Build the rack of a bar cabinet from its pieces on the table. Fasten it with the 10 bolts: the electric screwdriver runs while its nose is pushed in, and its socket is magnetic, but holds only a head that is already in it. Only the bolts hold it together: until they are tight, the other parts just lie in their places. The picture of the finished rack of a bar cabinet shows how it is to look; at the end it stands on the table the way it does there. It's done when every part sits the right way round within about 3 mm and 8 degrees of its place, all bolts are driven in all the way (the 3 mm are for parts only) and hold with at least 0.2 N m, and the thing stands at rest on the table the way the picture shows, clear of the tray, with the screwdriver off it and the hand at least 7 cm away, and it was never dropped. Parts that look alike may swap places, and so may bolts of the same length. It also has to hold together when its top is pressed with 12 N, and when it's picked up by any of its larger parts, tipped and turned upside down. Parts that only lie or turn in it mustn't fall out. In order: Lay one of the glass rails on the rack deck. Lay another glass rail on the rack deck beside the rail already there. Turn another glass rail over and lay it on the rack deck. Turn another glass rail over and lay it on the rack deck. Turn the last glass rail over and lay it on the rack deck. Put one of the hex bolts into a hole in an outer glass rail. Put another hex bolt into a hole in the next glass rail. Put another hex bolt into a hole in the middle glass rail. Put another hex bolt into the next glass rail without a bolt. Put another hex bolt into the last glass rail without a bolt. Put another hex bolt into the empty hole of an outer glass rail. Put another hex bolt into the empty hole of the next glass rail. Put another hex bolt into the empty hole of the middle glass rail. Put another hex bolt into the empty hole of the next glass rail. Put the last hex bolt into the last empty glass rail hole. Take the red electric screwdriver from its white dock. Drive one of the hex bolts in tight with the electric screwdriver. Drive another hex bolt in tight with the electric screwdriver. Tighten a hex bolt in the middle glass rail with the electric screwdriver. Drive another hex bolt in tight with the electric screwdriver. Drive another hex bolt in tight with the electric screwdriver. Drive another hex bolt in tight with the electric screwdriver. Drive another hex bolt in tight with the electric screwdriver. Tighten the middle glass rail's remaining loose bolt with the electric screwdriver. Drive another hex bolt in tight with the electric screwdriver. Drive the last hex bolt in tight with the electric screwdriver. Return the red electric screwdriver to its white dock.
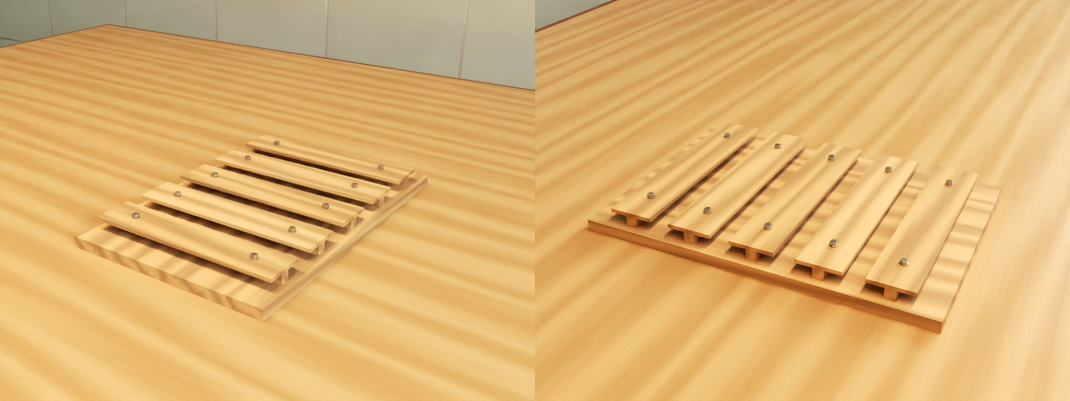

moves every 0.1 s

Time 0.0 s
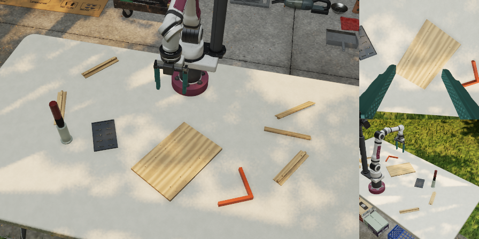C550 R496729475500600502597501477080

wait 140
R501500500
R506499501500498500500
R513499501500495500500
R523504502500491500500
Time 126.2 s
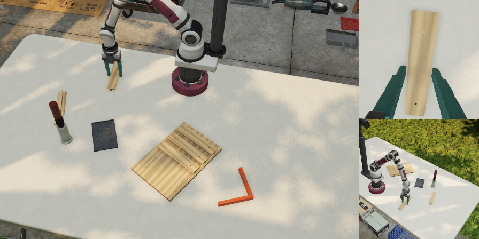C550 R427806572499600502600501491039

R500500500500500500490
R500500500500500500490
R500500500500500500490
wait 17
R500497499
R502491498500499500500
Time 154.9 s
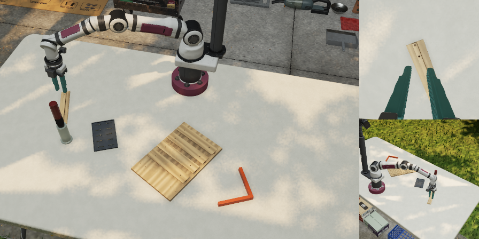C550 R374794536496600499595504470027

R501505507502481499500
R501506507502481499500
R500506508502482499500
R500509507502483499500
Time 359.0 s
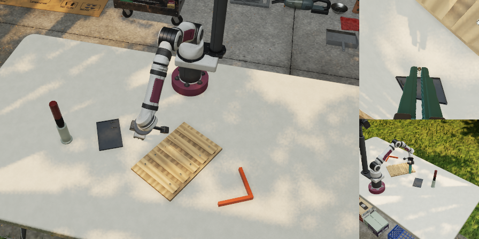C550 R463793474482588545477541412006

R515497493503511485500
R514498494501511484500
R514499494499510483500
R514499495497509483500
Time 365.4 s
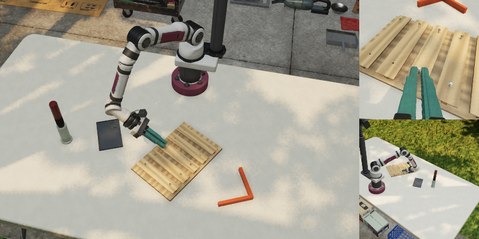C550 R488799466578557474464506407007

hold
hold
hold
hold
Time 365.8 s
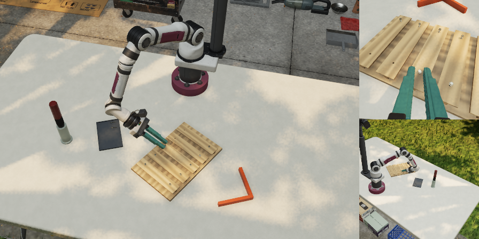C550 R488799466578557473464506407014

hold
hold
hold
hold
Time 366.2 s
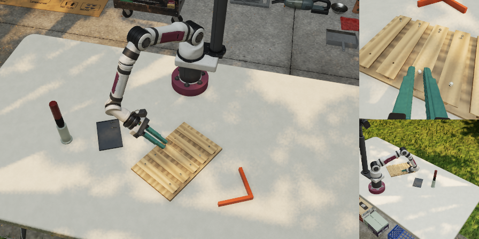C550 R488799466578557474464506407014

hold
hold
hold
hold
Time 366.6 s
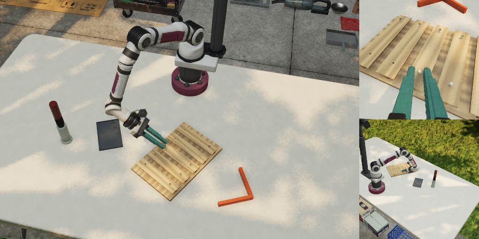C550 R488799466578557474464506407014

hold
hold
hold
hold
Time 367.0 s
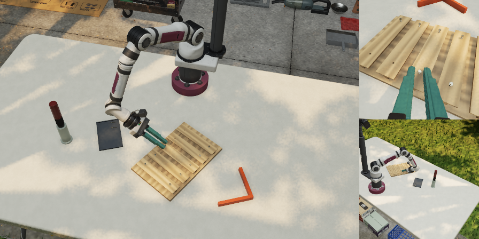C550 R488799466578557474464506407014

hold
hold
hold
hold
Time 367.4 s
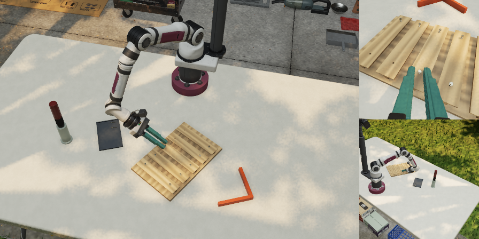C550 R488799466578557474464506407014

hold
hold
hold
hold
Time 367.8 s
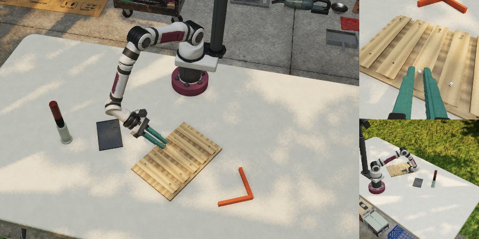C550 R488799466578557474464506407014

hold
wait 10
R500499500
R499494500
R499488500
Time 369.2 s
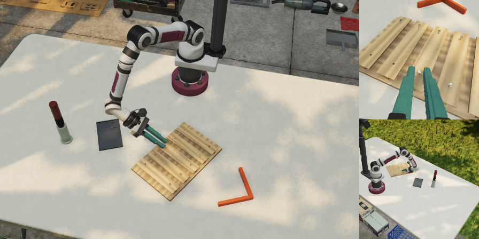C550 R488797466578557473464506407014

R494486503504504500500
R489487507509509501500
R486491509512513502500
R485494510513514502500
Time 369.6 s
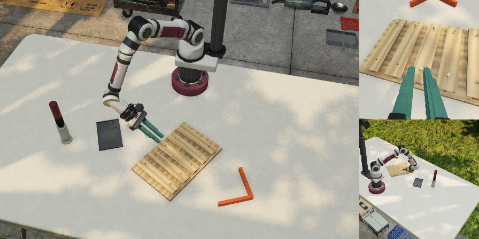C550 R484792469572562470451516415014

R484497510513514501500
R484498510513514502495
R484499509513514502500
R484499509513514502500
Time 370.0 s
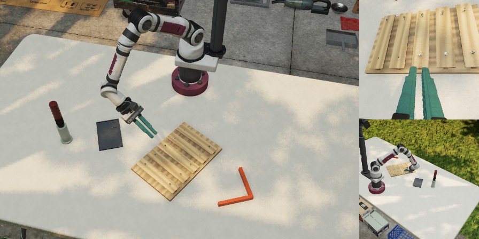C550 R477792473565569468434530431009

R484499510514514502500
R484500510514513502500
R484501509513513502500
R484501509513514502500
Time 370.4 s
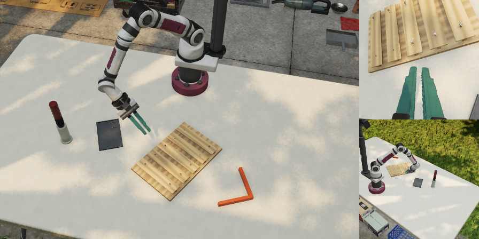C550 R470791477557577470422540452009

R485501510513514502500
R485501510513514502500
R485501509513514502500
R484501509514514502500
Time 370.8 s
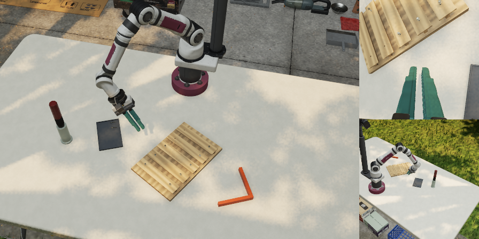C550 R464792481549583475413545478009

R483501509514513502500
R483502510513514502500
R484503510513514503500
R485503510513514503500
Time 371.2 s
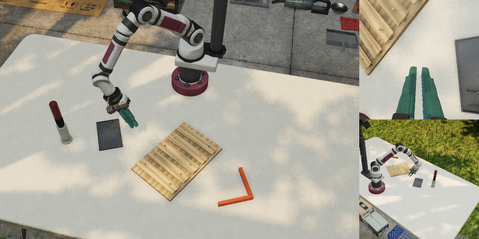C550 R457793485542589482410544505009

R484503509514514502500
R484503509514514502500
R484502509513514502500
R484502509513514503500
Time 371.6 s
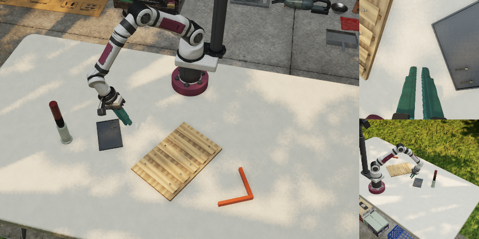C550 R450794489538592491413539531009

R484503510513514503500
R484504510513514502500
R484504509513513502500
R484504509514513502500
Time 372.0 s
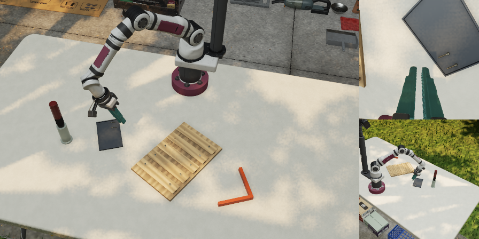C550 R443795493535594502421528554009

R484505510514514502500
R484505510513514503500
R484506510513514503500
R484507510513514503500
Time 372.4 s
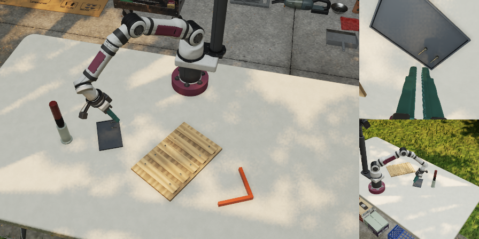C550 R437798497534593513434514574009

R485509509512513502500
R486509508511511502500
R490510505508508502500
R495509502504504501500
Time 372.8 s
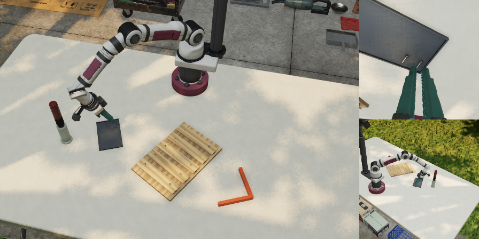C550 R432802500534592521445501584009

R498506501
hold
hold
hold
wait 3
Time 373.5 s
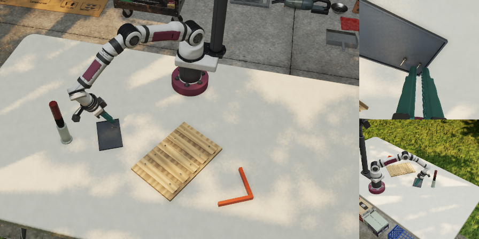C550 R431803500534591521445501584009

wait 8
R500502500501501500500
R500504500501502501500
R501505499
R501503499500501500500
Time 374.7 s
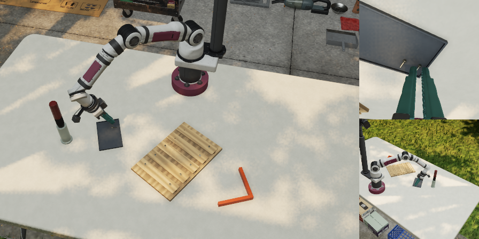C550 R432804500534592521447500585009

R500502499
R500501499
R501501498
R502500498
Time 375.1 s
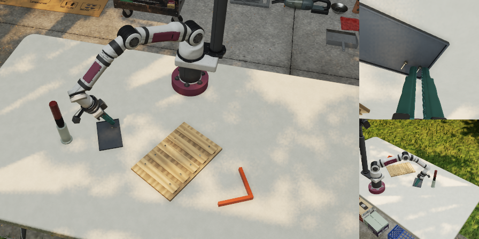C550 R432805499534591521447500585009

R501501498
R501501499
R501502499
R501502500
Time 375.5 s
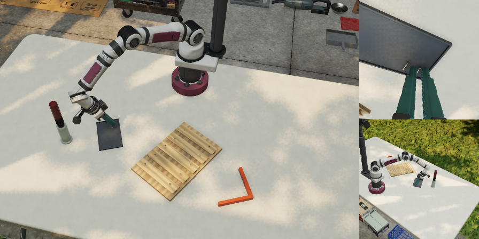C550 R432805499534591521447500585009

hold
hold
R500500500500500500492
hold
hold
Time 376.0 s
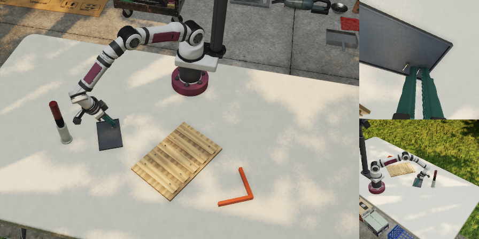C550 R432805499534591521447500585007

hold
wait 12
R500498500
R500493499
R502488498498498501500
